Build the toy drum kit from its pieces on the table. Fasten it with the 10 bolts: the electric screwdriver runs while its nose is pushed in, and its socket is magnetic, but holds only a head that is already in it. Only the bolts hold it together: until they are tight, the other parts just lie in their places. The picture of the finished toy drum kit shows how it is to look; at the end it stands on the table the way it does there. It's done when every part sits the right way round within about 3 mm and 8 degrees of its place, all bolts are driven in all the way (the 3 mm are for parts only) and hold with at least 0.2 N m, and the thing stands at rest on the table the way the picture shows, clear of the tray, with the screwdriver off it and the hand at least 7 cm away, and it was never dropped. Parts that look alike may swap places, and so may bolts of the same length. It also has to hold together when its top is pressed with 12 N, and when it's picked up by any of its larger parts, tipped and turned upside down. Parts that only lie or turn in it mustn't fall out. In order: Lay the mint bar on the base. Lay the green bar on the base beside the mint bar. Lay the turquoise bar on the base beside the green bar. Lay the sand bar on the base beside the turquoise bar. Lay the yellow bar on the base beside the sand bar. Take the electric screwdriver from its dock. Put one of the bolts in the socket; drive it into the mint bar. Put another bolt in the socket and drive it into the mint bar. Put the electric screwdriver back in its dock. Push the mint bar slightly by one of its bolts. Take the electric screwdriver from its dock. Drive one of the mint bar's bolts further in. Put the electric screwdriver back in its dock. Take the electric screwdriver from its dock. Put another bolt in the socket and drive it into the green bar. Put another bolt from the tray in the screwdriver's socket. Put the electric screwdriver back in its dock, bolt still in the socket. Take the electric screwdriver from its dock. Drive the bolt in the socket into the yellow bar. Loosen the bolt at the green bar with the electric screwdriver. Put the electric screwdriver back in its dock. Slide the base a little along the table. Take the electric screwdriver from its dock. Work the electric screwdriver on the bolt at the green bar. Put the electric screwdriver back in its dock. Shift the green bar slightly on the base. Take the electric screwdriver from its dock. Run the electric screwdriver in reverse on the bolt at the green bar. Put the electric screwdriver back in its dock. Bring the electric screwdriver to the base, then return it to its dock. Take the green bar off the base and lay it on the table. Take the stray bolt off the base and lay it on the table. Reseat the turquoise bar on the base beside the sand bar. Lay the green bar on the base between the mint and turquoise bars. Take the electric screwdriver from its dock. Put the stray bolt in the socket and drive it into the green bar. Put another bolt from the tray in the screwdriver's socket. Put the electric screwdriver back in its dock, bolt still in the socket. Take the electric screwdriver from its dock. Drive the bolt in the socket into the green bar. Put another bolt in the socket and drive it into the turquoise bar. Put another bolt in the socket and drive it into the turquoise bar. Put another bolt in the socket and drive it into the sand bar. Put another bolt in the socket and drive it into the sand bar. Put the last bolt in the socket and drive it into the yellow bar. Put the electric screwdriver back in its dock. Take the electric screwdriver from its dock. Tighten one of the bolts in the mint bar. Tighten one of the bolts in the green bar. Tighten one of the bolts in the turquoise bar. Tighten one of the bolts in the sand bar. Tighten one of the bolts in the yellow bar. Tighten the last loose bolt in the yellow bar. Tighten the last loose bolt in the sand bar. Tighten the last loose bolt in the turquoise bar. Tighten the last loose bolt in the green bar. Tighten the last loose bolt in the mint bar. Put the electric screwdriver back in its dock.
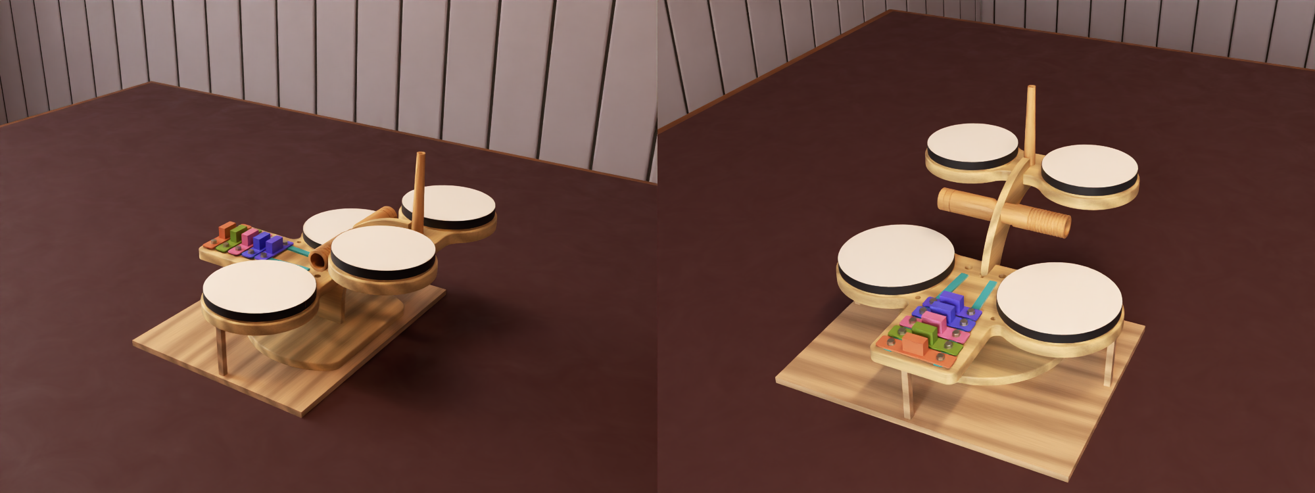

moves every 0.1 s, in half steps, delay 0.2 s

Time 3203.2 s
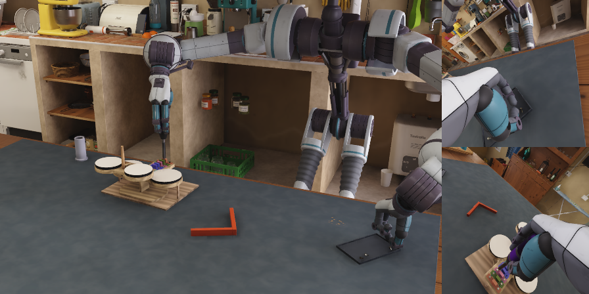C521 R451642661501600501489501401025t522536653i533580654m509582654e447607799 L614689556500600502513502401000t524455633i527428636m509446593e684601601

L495500515500578496500
L494498513500578496500
L497500514500576496500e476482491
L498500513500568496500
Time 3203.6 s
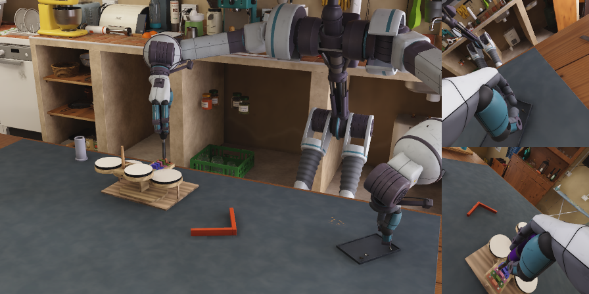C521 R451642661501600501489501401025t522536653i533580654m509582654e447607799 L613689559502600501458501409000t524455633i527428636m509446593e677598599

L499498510498556497500
L500498507499538498500
L500498504499522498500
hold
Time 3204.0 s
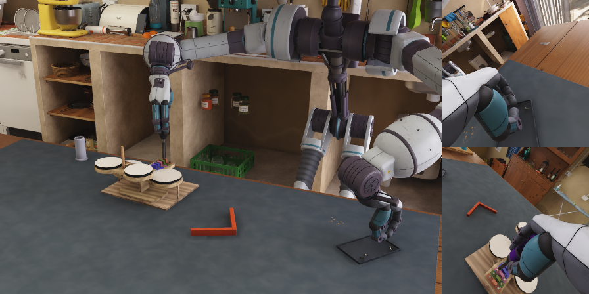C521 R451642661501600500489501401025t522536653i533580654m509582654e447607799 L612689561504600499423502437000t524455633i527428636m509446593e675595598

hold
hold
hold
hold
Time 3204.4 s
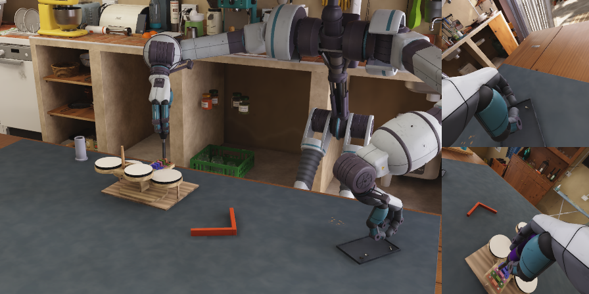C521 R451642661501600500489501401025t522536653i533580654m509582654e447607799 L612689562504600498419502441000t524455633i527428636m509446593e675595598

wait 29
L502500499
L504502495
L506506491
L513514483500498500500
L517518478e496502500
L516518481500498500500
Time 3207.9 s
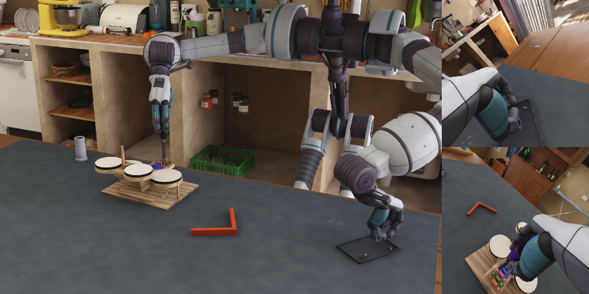C521 R451642661501600500489500401025t522536653i533580654m509582654e447607799 L613689560504600498419502441000t524455633i527428636m509446593e675596598

L511516484
L507518493
L502514496
L500510500500500500500
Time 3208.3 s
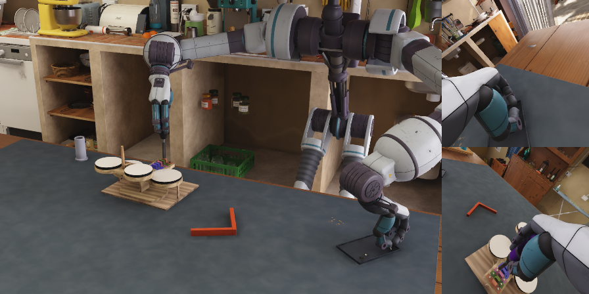C521 R451642661501600500489501401025t522536653i533580654m509582654e447606799 L616693556504600499420503440000t524455633i527428636m509446593e674597598

L500506500
Li499499500
hold
hold
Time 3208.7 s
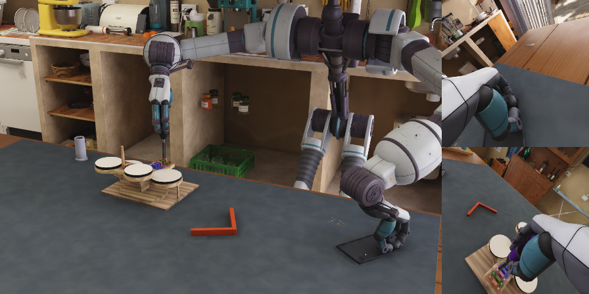C521 R451642661501600500489501401025t522536653i533580654m509582654e447606799 L616695556504600499420503440000t524455633i527429635m509446593e674598598

L501504502
hold
Li499498501
Li499498502
hold
L501502502
hold
Li499497502
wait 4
Li499497502
hold
Li499496502
L499502503
hold
hold
